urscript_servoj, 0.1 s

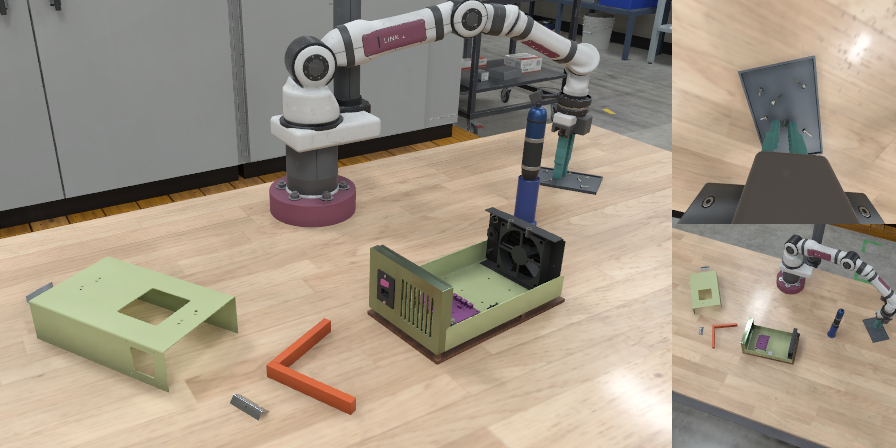R joints -75 71 45 -19 76 36, 131 537 17, -4 -1 -100, 30 -95 0, 12. Camera 1120 -579 583, -78 44 -44, 49 87 0
servoj([-1.3171, 1.2442, 0.7879, -0.3303, 1.3241, 0.6209])
rq_move(216)

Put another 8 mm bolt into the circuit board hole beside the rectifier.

servoj([-1.3300, 1.2246, 0.7945, -0.3667, 1.3389, 0.5992])
rq_move(200)
